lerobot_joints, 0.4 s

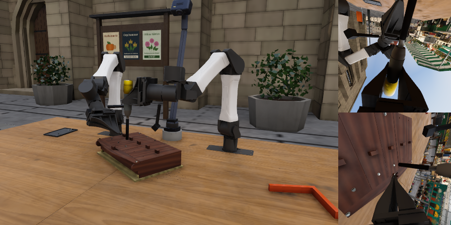R joints 15 -10 135 13 58 56, 343 -97 113, 42 66 -62, 26 57 78, 2. L joints 32 1 126 -41 35 1, 353 -45 235, 6 -100 4, 100 6 4, 29. Camera 1119 433 368, -91 -37 -19, -38 93 1
{"right_j1.pos": 15.5, "right_j2.pos": -10.4, "right_j3.pos": 134.7, "right_j4.pos": 12.6, "right_j5.pos": 58.2, "right_j6.pos": 55.6, "right_grip.pos": 3, "left_j1.pos": 31.7, "left_j2.pos": 1.2, "left_j3.pos": 126.1, "left_j4.pos": -41.0, "left_j5.pos": 35.1, "left_j6.pos": 0.6, "left_grip.pos": 39}

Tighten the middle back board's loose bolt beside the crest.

{"right_j1.pos": 15.3, "right_j2.pos": -10.7, "right_j3.pos": 135.0, "right_j4.pos": 12.2, "right_j5.pos": 58.7, "right_j6.pos": 56.4, "right_grip.pos": 0, "left_j1.pos": 31.3, "left_j2.pos": 5.0, "left_j3.pos": 124.3, "left_j4.pos": -41.4, "left_j5.pos": 34.2, "left_j6.pos": 0.9, "left_grip.pos": 32}
